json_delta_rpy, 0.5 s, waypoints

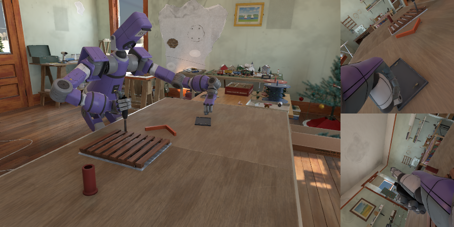R 528 -256 957, 89 33 30, 32 -94 10, 0, tips 66 95 79, 21 34 77, 5 29 65, -11 29 62. L 637 253 789, 2 -3 -100, -33 94 -4, 0, tips 17 -40 106, 19 -51 108, 7 -45 63, -10 -43 56. Base. Camera 1390 -1004 1237, -62 73 -29, 76 65 2

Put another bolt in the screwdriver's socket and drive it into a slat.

{"right": {"position": {"x": -0.1, "y": -0.2, "z": -6.1}, "rotation": {"roll": 0.1, "pitch": -0.1, "yaw": 0.0}, "thumb": {"thumb_x": -2.7, "thumb_y": 1.0, "thumb_z": -0.1}, "index": {"index_x": 0.1, "index_y": -0.2, "index_z": -4.0}, "middle": {"middle_x": 0.1, "middle_y": 1.7, "middle_z": -3.7}, "ring": {"ring_x": -0.9, "ring_y": 0.7, "ring_z": -2.6}}, "left": {"position": {"x": -26.0, "y": -41.9, "z": 29.1}, "rotation": {"roll": 3.8, "pitch": -12.3, "yaw": -8.0}, "thumb": {"thumb_x": 2.2, "thumb_y": -13.3, "thumb_z": -8.3}, "index": {"index_x": 2.0, "index_y": 11.0, "index_z": -8.0}, "middle": {"middle_x": 0.0, "middle_y": -0.1, "middle_z": 0.0}, "ring": {"ring_x": 0.0, "ring_y": 0.4, "ring_z": 0.4}}}
